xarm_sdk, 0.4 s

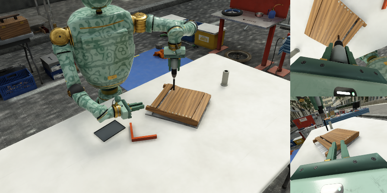R 519 46 143, -1 99 -11, 100 1 0, 14. L 437 287 259, 0 -1 -100, -50 -87 1, 36. Base. Camera 1468 -292 893, -77 30 -57, 40 92 -6
right.set_servo_cartesian([519.2, 46.4, 142.6, -178.7, -83.6, 89.1])
right.set_gripper_position(107)
left.set_servo_cartesian([437.2, 287.2, 259.3, 179.7, -0.3, -30.0])
left.set_gripper_position(280)
base.move(0.0, 0.0, 0.0)

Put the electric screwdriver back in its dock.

right.set_servo_cartesian([519.2, 46.5, 142.0, -177.9, -83.6, 88.3])
left.set_servo_cartesian([426.1, 387.2, 265.4, 179.9, 0.1, -30.0])
left.set_gripper_position(203)
